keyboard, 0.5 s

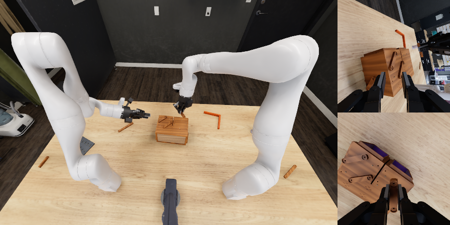R 78 602 517, -11 99 1, 88 9 47, 13. L -144 623 490, 86 47 19, 51 -81 -28, 30. Camera 1581, 0 77 64, 100 0 0

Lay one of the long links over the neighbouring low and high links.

R> d12 f37 s14 q7 l5 x13 L> a57 f36 s18 i6 e11 j26
